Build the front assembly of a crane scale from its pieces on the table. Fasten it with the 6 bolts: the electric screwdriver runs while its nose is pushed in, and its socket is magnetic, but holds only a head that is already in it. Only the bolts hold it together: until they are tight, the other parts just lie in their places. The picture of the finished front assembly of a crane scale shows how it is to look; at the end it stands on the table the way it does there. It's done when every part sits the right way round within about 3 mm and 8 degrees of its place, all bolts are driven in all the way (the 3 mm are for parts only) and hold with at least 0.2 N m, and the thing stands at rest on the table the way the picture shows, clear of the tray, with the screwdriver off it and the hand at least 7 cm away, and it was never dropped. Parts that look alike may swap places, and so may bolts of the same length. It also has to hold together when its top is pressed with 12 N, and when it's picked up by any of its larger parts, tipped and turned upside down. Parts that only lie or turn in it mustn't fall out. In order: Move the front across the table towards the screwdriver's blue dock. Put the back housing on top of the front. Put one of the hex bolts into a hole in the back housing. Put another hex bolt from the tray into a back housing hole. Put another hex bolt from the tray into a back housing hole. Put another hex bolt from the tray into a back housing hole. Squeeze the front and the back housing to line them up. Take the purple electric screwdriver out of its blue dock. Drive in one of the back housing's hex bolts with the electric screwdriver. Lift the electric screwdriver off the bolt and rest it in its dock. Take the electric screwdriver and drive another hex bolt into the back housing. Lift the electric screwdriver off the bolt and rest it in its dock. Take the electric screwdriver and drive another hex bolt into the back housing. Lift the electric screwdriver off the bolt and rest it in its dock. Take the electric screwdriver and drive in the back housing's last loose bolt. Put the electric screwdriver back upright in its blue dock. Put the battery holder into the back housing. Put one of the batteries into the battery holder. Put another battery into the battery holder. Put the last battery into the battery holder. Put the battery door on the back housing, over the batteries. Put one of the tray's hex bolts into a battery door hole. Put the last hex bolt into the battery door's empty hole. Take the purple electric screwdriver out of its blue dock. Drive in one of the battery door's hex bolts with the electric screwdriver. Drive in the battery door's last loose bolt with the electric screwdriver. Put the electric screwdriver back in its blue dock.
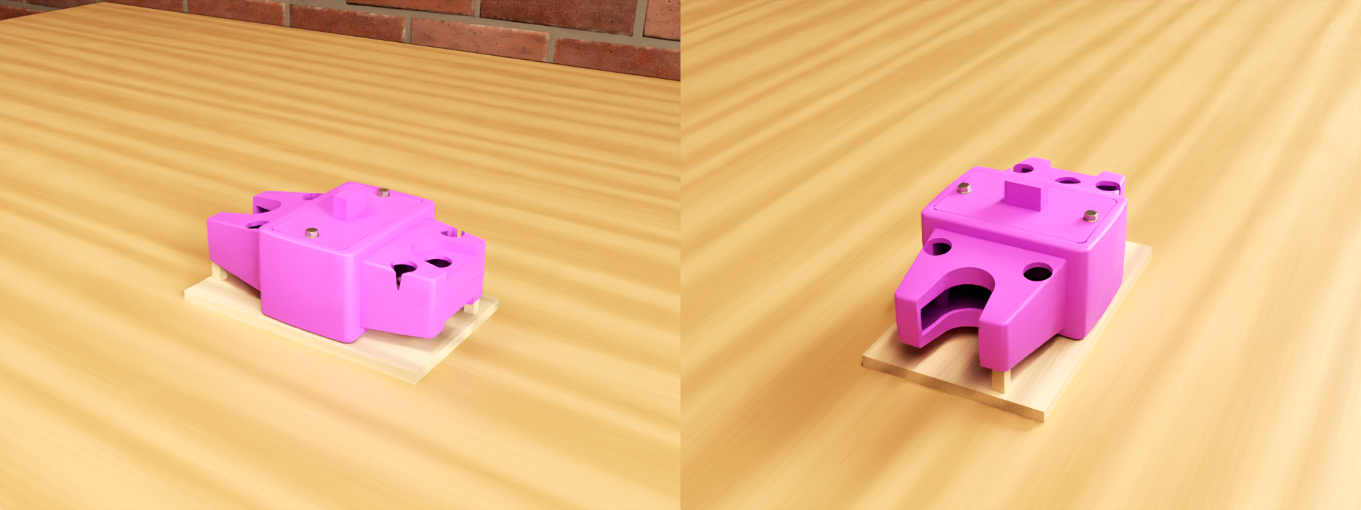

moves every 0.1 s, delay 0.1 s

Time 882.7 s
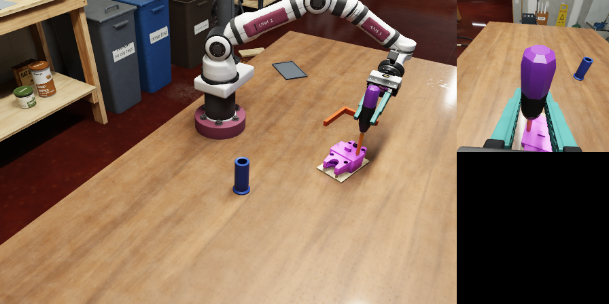C538 R590653477447548430419496558032

hold
hold
R499507500
hold
R499508500
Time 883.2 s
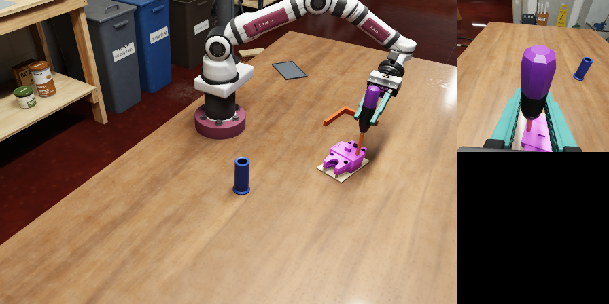C538 R590653477447547430419496558032

hold
hold
hold
hold
hold
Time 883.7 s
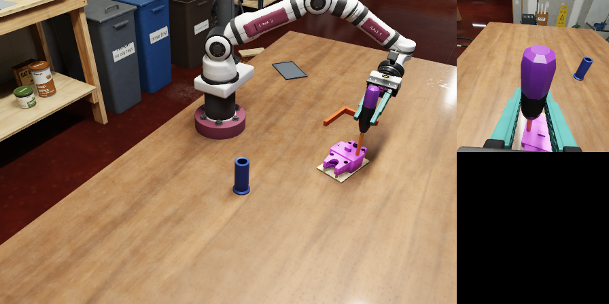C538 R590653477447547429419496558032

hold
hold
hold
hold
R500507499
